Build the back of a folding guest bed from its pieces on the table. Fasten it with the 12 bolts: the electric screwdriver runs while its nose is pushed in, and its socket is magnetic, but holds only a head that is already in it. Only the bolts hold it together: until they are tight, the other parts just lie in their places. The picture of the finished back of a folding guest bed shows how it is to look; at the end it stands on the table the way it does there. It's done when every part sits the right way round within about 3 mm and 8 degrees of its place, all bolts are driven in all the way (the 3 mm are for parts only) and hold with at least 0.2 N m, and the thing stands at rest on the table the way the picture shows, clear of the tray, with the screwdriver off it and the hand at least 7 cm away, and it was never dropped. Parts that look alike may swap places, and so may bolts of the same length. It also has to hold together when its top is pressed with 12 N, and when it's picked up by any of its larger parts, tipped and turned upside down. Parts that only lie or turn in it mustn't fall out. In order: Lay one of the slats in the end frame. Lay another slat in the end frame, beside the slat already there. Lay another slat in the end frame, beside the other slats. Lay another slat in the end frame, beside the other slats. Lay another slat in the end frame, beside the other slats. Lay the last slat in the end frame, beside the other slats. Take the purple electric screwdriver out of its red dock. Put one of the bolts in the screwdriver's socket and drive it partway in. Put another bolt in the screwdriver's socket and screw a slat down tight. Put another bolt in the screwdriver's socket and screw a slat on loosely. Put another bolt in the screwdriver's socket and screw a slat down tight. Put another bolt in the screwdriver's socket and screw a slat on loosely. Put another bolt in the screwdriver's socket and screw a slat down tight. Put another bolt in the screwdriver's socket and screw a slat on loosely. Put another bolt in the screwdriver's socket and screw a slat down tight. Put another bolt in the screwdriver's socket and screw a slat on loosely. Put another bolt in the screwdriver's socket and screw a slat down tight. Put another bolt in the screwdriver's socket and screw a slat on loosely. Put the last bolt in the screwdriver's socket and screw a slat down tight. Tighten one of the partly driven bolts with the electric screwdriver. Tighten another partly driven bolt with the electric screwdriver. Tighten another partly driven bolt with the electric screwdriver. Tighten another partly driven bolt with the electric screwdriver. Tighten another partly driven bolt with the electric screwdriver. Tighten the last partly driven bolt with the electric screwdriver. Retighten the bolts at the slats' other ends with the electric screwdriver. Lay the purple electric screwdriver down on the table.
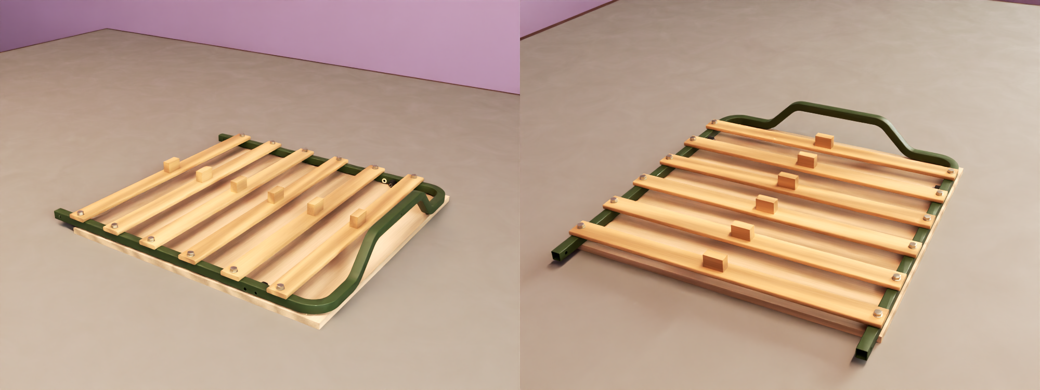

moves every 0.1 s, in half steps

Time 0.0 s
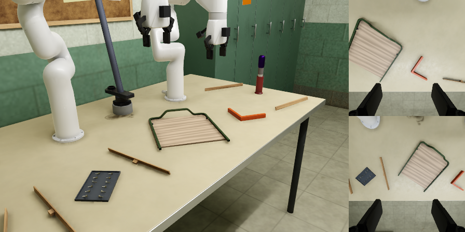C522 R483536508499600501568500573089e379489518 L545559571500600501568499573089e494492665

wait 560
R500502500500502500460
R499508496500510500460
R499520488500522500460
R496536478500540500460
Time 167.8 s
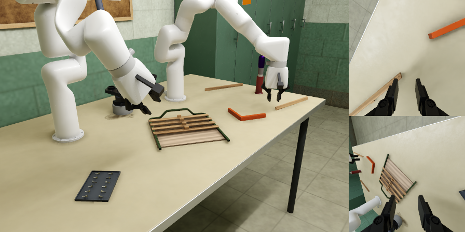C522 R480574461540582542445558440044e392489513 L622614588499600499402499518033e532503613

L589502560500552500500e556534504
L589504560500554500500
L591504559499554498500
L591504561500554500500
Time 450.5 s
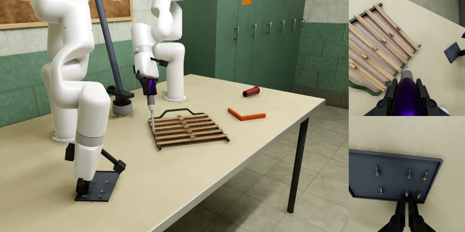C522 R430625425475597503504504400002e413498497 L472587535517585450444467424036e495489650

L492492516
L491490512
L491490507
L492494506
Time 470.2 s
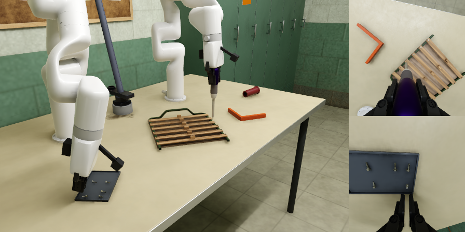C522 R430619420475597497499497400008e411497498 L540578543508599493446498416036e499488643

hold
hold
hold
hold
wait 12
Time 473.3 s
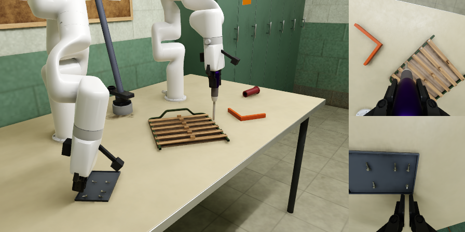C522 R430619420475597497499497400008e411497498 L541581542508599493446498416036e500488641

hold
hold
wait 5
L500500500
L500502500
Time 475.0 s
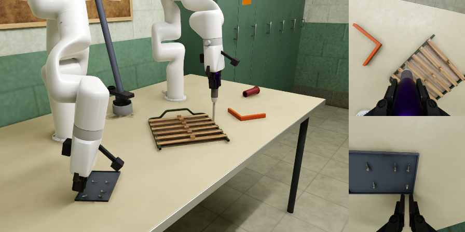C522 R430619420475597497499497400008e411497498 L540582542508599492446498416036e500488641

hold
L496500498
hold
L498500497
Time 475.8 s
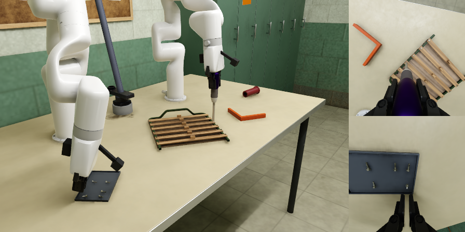C522 R430619420475597497499497400008e411497498 L540582542509599493445499416036e500488640

L500500503
hold
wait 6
L500502500
L500504500
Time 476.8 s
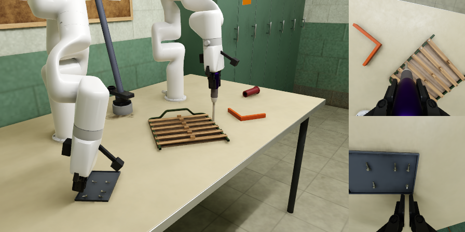C522 R430619420475597497499497400008e411497498 L540582542509599492445498416036e500488641

L500508500
L501512502
L501512502
L500510503
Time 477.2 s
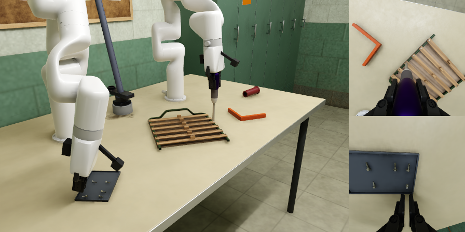C522 R430619420475597497499497400008e411497498 L540583542508599493445498416036e500488640

L498510501
L497510500
hold
L499510498
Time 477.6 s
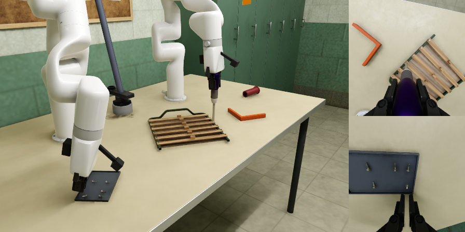C522 R430619420475597497499497400008e411497498 L540583542509599493446499416036e500488640

L502510499
L503510500
hold
L500510503
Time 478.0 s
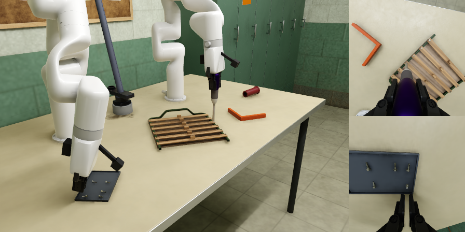C522 R430619420475597497499497400008e411497498 L540583541508599493445499416036e500488639

hold
hold
hold
hold
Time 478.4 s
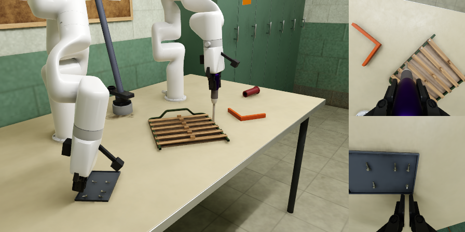C522 R430619420475597497499497400008e411497498 L540583542508599493446498416036e500488640

hold
hold
L498508501
L500500503
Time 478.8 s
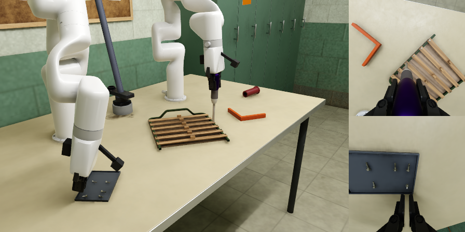C522 R430619420475597497499497400008e411497498 L540583542508599493446498416036e500488640

L500496503
L501498502
L500498500
hold
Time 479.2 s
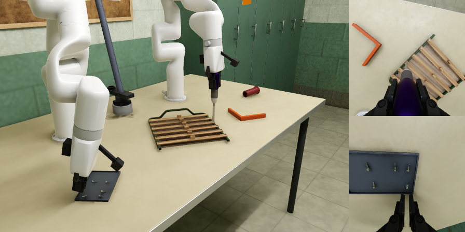C522 R430619420475597497499497400008e411497498 L540583542508599492446498416036e500488641

hold
hold
hold
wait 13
R500504500 L501500494506500501500
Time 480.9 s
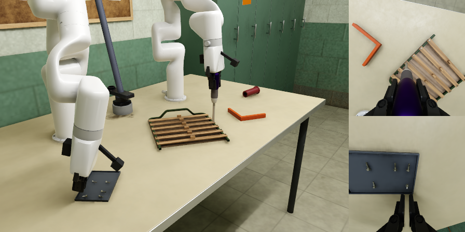C522 R430619420475597497499497400008e411497498 L540583542508599492446498416036e500488640

R498506501500502500500 L503500485511500501500
R498512501500504500500 L506502472521500504500
R499514498500504500500 L509504460528500506500
R497518500 L512508450535500509500
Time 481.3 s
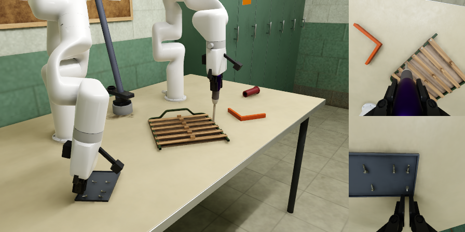C522 R430621420475597498497497400008e412498497 L541583537506600503446506416036e504490627

R499514498500502500500 L514510443537500509500
R498512501 L514514443536500507500e528560372
R501508502 L512514450529500505500
R501506504 L509506463520500502500
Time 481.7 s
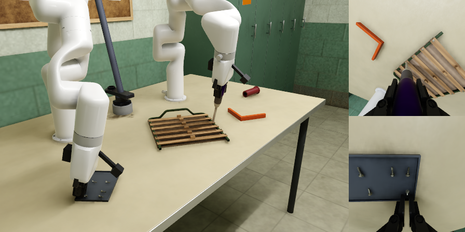C522 R430624420475597498496497400008e413499496 L544586526499594534444527421036e510502601

R499506506 L505500474512500503500
R499504506 L497488487506500501500
L492484496
R501504504 L492482499
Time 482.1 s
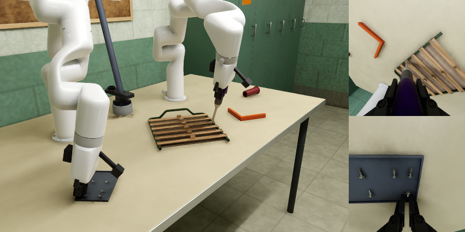C522 R430625421475597498496497400008e413499496 L543585522498592539444532423036e511507595

R500504503500500500492 L494486499
R500504503
hold
L500496500
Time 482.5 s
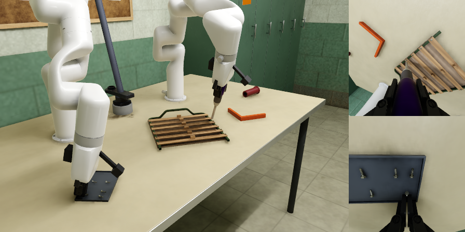C522 R430625422475597498496497400002e413498496 L543584522498592539444531423036e511506595

hold
hold
hold
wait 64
R500500500 L497496500
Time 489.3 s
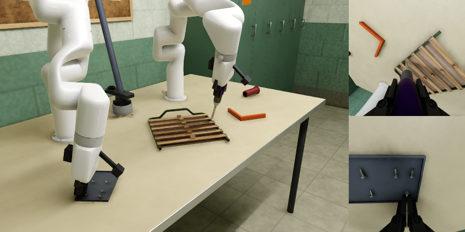C522 R430625422475597498496497400002e413498496 L543583522498592539444531423036e511506595

R500492500 L493490498499500498500
R501482504502500499500 L480482490498496497500
R503470508505496496500 L461476482495492494500
R510468525514490489500 L439474474492490493500
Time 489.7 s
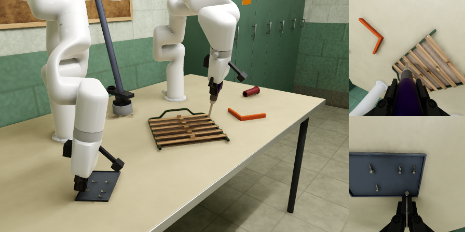C522 R430621423477597500498499400002e411497498 L537580520499593537448531420036e509505596

R518472549525482480500 L420472466490486490500
R526484573536472472500 L412474462488484491500
R534492593543464461500 L407478461488482491500
R538498602546460452500 L408476463487482490500
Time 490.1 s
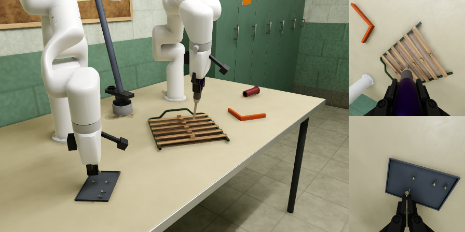C522 R435617436493598518517519403002e403493501 L521576513501596530459527413036e504503598

R538498605545458444500 L404472461485482491500
R536496601543460441500 L408472460485482491500
R536496601541462438500 L408474460487482493500
R537496603538464435500 L401474458487482493500
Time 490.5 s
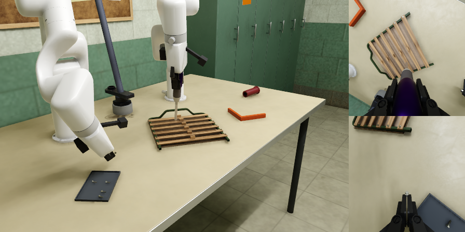C522 R444617460525582552559529425002e400493501 L498569504504598519474519405036e498503598

R541496602534468433500 L401478458487482493500
R538496597530474434500 L405478460487482493500
R533498591527478436500 L405472460485482494500
R525496572521484446500 L402472462485482494500
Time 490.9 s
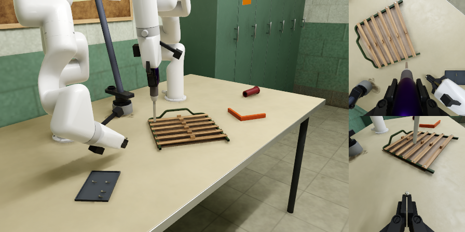C522 R452616479545554572581509443002e402495495 L477565496507599509488510401036e491506595

R519496551515490461500 L404472461485480494500
R511498527507496477500 L409480464486482495500
R504502515 L423490469488486497500
L443504476490488497500
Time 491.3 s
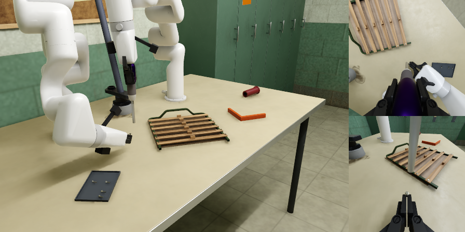C522 R454616485550544575584499445002e404497491 L459562489510600501501501400036e483512590

R500500500 L467518483494492499500
L485522491497496500500
L498520497
L500512500
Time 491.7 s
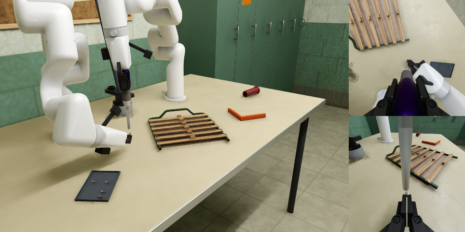C522 R454616485550544575584499445002e404497491 L456566487510599500504499400036e481514589

hold
hold
hold
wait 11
L500500500500498500500
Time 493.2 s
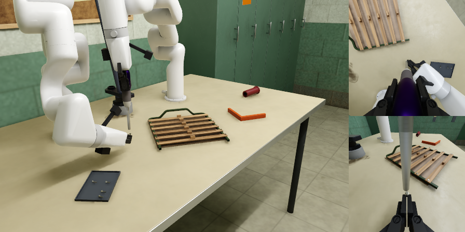C522 R454616485550544575584499445002e404497491 L457566488510599499504499400036e481514589

L500506500500496500500
L501512502500494500500
L501514502500492500500
R500498500 L501512502497492500500
